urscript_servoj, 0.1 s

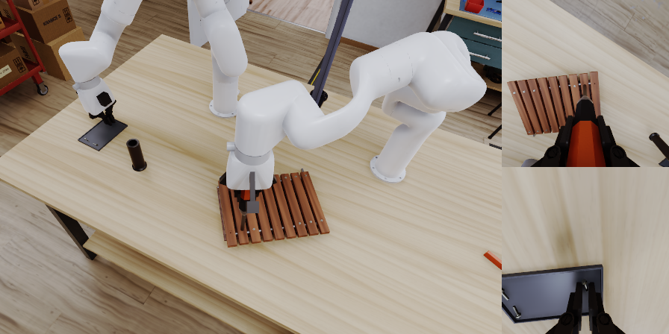R joints -47 19 -3 127 9 42 41, 353 -657 30, -3 16 -99, -99 13 5, 8. L joints 11 27 32 83 -13 73 -107, 540 -19 238, -1 -2 -100, 49 -87 1, 30. Camera 958 134 887, -59 -21 -78, -42 90 8
servoj([-0.8186, 0.3334, -0.0528, 2.2224, 0.1519, 0.7363, 0.7172]) # right
rq_move(231) # right
servoj([0.1990, 0.4721, 0.5555, 1.4552, -0.2342, 1.2771, -1.8628]) # left
rq_move(168) # left

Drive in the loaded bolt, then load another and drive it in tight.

servoj([-0.8233, 0.3365, -0.0504, 2.2258, 0.1633, 0.7276, 0.7127]) # right
rq_move(255) # right
servoj([0.2005, 0.4714, 0.5560, 1.4476, -0.2325, 1.2898, -1.8636]) # left
rq_move(255) # left
